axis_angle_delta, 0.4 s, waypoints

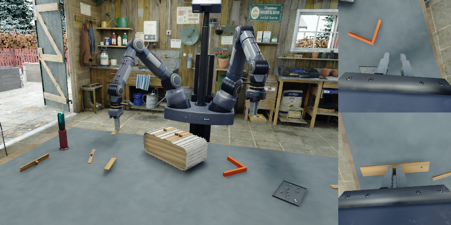R 422 -440 88, 0 2 -100, 99 10 0, 7. L 452 299 254, -1 0 -100, -85 53 1, 24. Base. Camera 1640 136 567, -94 -21 -28, -22 97 3

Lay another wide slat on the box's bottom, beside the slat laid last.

right position: 2.6 14.2 7.2; rotation: 0.24 -0.02 -0.97 22.1; gripper: 0.0
left position: 0.0 0.0 0.0; rotation: 0.92 -0.35 0.19 0.1
base: 0.0 0.0 0.0
